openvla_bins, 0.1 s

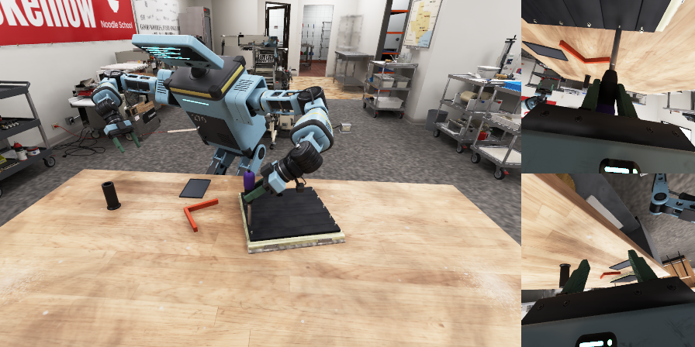R -606 -121 1236, 50 86 6, 56 -38 73, 70. L -34 64 813, -78 52 34, -7 47 -88, 29. Base. Camera 594, 1 -88 -47

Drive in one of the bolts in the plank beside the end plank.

128 128 128 128 128 128 162 128 129 129 128 128 128 0 128 128 128
